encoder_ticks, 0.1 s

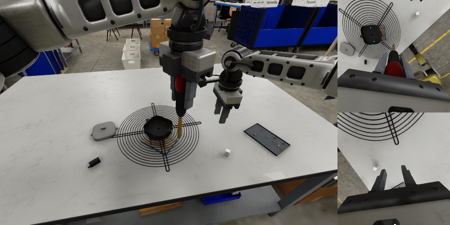R joints 93 33 -100 75 -85 83 -53, 536 -190 883, -1 0 -100, 100 9 -1, 41. L joints 105 7 -84 82 -76 100 27, 418 -32 1040, 0 0 -100, -77 -63 0, 35. Torso joints 360. Base. Head 0 40. Camera 125 0 1243, 77 0 -64, 0 -100 0
3109,2419,914,2903,1081,2993,1443,41,3246,2130,1095,2985,1187,3182,2350,35,360,0,0,2048,2048,2503

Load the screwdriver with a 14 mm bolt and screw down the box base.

3100,2475,916,2881,1074,2992,1275,32,3253,2028,1089,2875,1177,3177,2346,25,360,0,0,2048,2047,2503
